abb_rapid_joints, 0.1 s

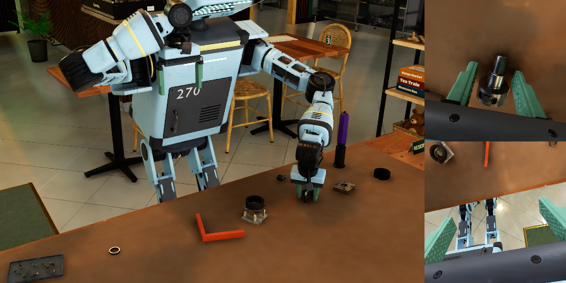R joints 124 47 -67 114 -64 115 -104, 372 -220 455, 0 0 -100, 0 -100 0, 110. L joints 92 25 -103 75 80 -85 2, 487 206 19, -20 25 -95, -78 -62 0, 46. Torso joints 465. Camera 1559 -826 870, -78 47 -40, 52 86 -1
T_ROB_R: MoveAbsJ [124.3,46.9,-67.1,114.4,-64.2,115.4,-104.4], vmax, fine, tool0;
T_ROB_R: g_MoveTo 110.0;
T_ROB_L: MoveAbsJ [91.8,24.7,-103.1,74.8,80.3,-85.1,2.5], vmax, fine, tool0;
T_ROB_L: g_MoveTo 45.7;
Set_torso [464.7];

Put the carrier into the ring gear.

T_ROB_L: MoveAbsJ [91.5,24.7,-103.1,74.8,80.0,-84.9,2.6], vmax, fine, tool0;
